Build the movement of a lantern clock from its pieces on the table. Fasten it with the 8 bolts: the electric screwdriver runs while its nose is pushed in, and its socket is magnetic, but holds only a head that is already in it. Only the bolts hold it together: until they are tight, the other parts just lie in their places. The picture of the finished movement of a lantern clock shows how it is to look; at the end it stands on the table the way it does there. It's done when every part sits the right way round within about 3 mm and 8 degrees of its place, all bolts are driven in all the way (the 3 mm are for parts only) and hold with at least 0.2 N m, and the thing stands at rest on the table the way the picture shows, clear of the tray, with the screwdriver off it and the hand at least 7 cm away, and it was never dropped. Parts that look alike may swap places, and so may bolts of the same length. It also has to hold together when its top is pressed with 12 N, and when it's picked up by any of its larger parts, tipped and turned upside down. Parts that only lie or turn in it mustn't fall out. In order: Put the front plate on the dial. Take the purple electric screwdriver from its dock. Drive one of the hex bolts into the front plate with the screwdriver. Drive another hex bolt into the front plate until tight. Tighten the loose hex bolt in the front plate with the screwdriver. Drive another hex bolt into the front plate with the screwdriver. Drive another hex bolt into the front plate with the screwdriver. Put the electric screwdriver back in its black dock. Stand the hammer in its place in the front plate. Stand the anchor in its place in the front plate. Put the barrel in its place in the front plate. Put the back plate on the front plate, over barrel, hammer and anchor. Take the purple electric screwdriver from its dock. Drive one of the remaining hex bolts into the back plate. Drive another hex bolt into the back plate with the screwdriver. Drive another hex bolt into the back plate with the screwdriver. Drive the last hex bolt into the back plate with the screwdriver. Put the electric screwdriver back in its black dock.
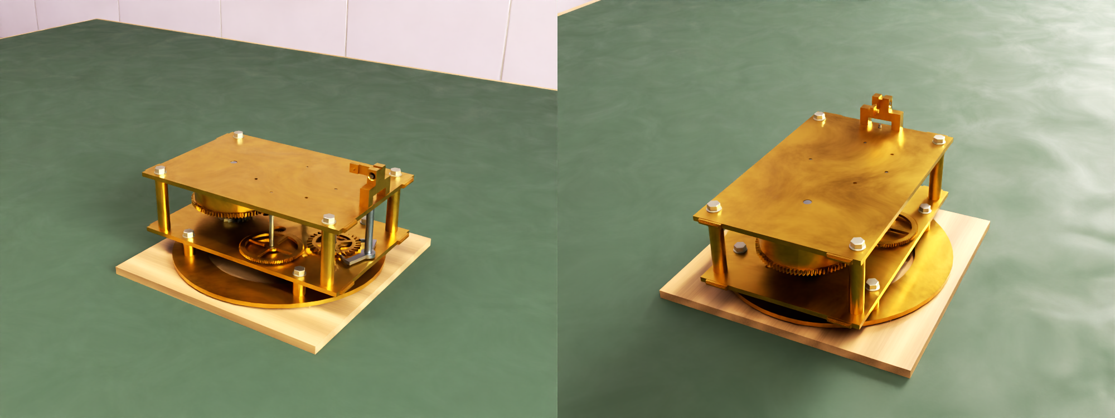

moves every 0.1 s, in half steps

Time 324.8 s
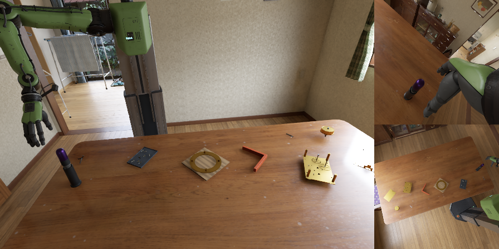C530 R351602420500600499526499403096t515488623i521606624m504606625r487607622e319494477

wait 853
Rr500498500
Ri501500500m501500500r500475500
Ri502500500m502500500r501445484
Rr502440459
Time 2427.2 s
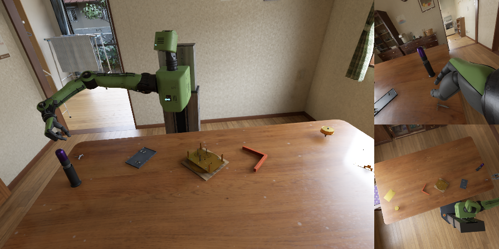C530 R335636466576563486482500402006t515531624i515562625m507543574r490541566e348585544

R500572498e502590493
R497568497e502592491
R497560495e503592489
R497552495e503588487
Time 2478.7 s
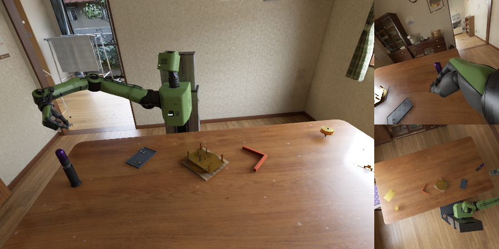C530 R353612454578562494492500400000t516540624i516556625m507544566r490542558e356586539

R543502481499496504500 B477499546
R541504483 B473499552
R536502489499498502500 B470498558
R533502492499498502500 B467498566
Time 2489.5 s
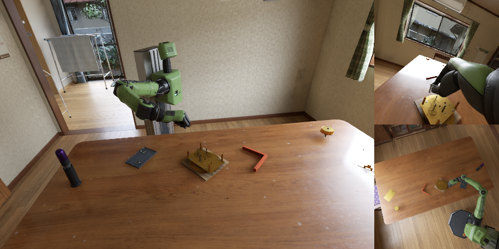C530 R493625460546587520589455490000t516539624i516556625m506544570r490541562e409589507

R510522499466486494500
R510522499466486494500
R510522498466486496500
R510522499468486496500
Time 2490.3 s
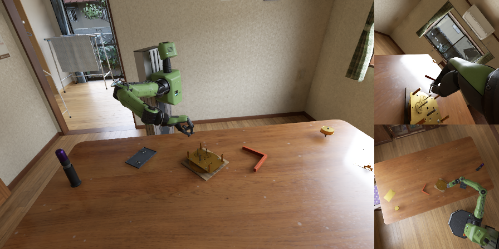C530 R497635457551585488583454532000t516539624i516556625m506544570r490541562e408593506

R508524498468486496500
R506524499468486496500
R506526499468484496500
R506526500466484496500
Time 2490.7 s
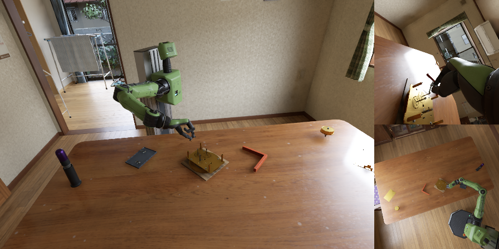C530 R498640456556579474577462551000t516539624i516556625m506544570r490541562e407595506

R508524500466486496500
R508522500466486494500
R506522500466486496500
R504522499468486496500
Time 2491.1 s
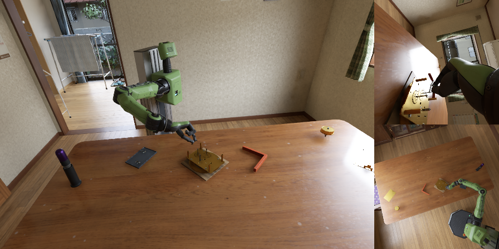C530 R500645455562569462570474567000t516539624i516556625m506544570r490541562e407598505

R504522501470488497500
R504520499474490496500
R502514500479492497500
R502510500485494500500
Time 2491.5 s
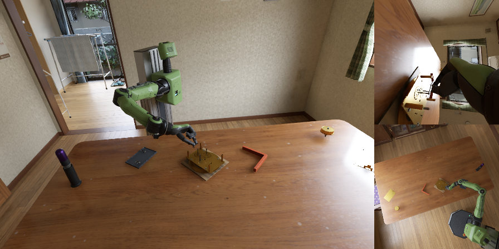C530 R501648454567559455564486576000t516539624i516556625m506544570r490541562e406600505

R502506501490496501500
R502504501494498500500
hold
hold
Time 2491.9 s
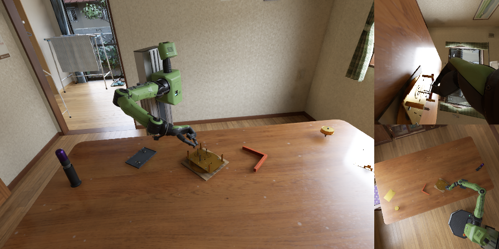C530 R501649454568557453562490578000t516539624i516556625m506544570r490541562e406601505

hold
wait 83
R498502499
R497504497
R493510496500500502500
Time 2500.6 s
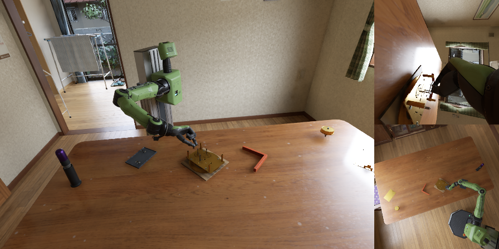C530 R501650454568557453562490578000t516539624i516556625m506544570r490541562e406601505

R490514494
R495522495500502502500
R498530500498504500500
R500528502498504500500
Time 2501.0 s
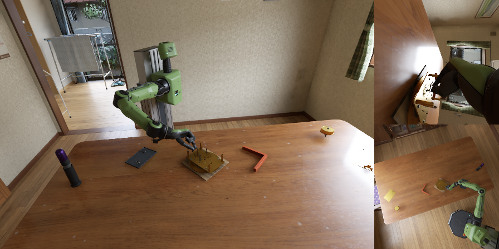C530 R500655453566557452564491577000t516539624i516556625m506544570r490541562e406603504

R500520502498504500500
R500512500498502500500
R500508502
hold
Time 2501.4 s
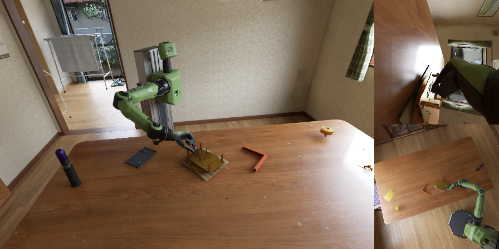C530 R500657453566557450565492576000t516539624i516556625m506544570r490541562e405604504

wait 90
R500498498
R501496498
R501494498
hold
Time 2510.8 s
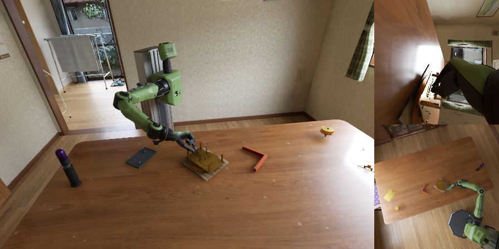C530 R500657453566557451564492576000t516539624i516556625m506544570r490541562e405605504

hold
hold
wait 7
R500502500
R500506500
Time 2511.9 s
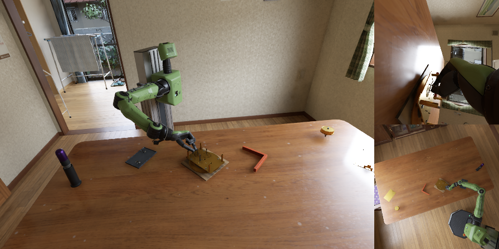C530 R500657453566557450565492576000t516539624i516556625m506544570r490541562e405605504

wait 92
R500500502
hold
hold
R500502502
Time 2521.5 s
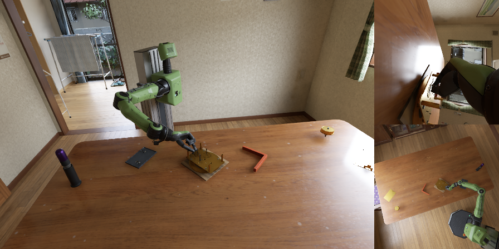C530 R500657453566557450565492576000t516539624i516556625m506544570r490541562e405605504

hold
hold
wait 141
R502504500
R502508500
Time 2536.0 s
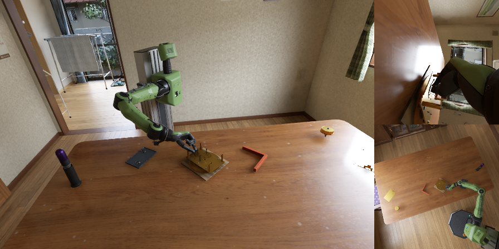C530 R500659453566557450565492576000t516539624i516556625m506544570r490541562e405606504

R500506500
hold
hold
hold
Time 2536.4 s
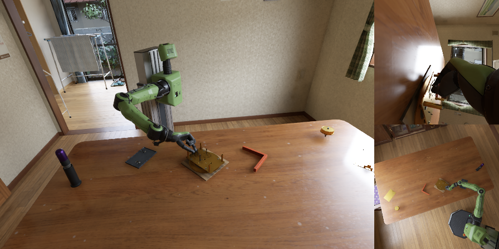C530 R500659453566557450564492576000t516539624i516556625m506544570r490541562e405606504

hold
hold
hold
hold
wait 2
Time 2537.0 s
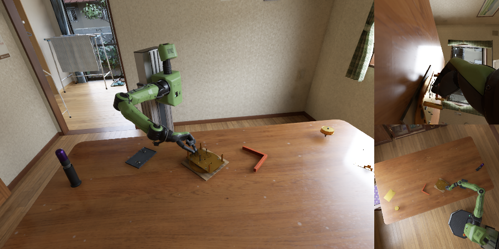C530 R500659453566557451565492576000t516539624i516556625m506544570r490541562e405606504

hold
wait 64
R500500500
R500502500
hold
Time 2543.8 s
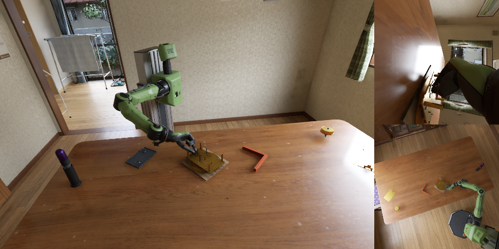C530 R500659453566557450565492576000t516539624i516556625m506544570r490541562e405606504

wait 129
Rm500500501
hold
hold
hold
hold
hold
hold
hold
hold
hold
hold
Rt500501500i500499500
hold
Rt500499500i500501500
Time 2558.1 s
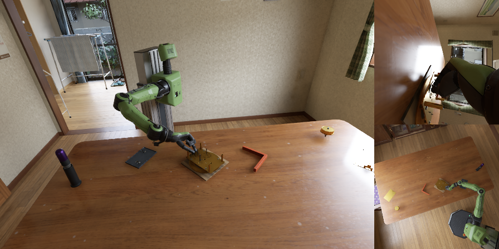C530 R500659453566557450565492576000t516539624i516556626m506544571r490541562e405607504

Rt500498500i500502500
Rt500496500i500504500
Rt500495500i499505500
Rt499495500m500500502r500500502
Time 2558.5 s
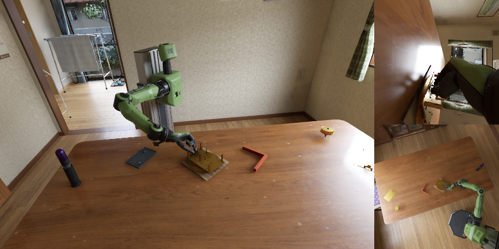C530 R500659453566557450565492576001t516536624i516559626m506544571r490541562e405607504

Rt499496500r500499503
Rm500500502
Rm500500502
Rr500500501
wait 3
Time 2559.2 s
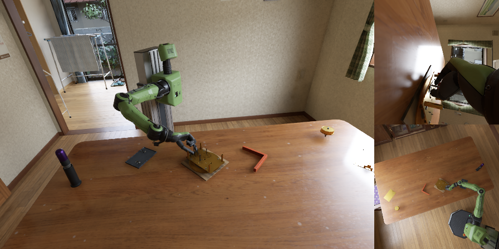C530 R500659453566557450565492576006t515532624i515562626m506544574r490540566e405607504

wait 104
R499500502
R495496503504496499500
R491492506506492499500
R489488507506490499500
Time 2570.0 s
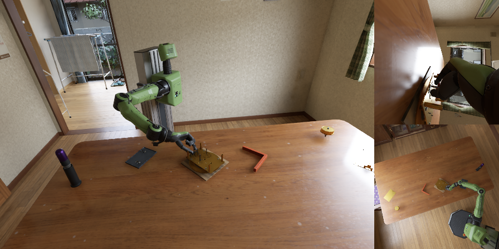C530 R499659454567557453562489577006t515532624i515562626m506544574r490540566e405607504

R489482507506490499500
R487472507508488498500
R487462507508488500500
R487456507508488500500
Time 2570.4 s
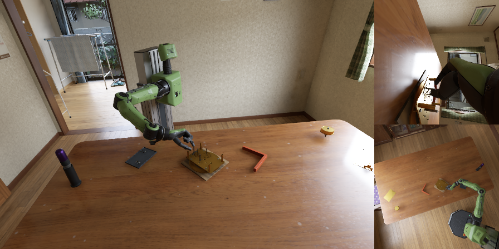C530 R497653456571559462556485582006t515532624i515562626m506544574r490540566e405605505

R487456507508488500500
R489464507506490500500e502488501
R493476504
R497486505
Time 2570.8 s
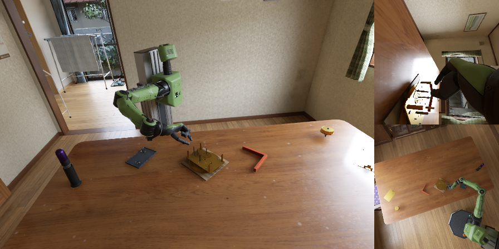C530 R495646457573561469550482584006t515532624i515562626m506544574r490540566e406603505

R499498502e500498500
R500502500500500500500e500504500
R500504500
hold
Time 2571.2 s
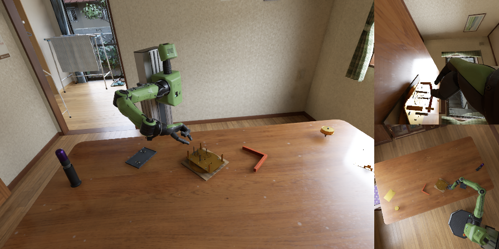C530 R494646457574561470550481584006t515532624i515562626m506544574r490540566e406603505

hold
hold
hold
hold
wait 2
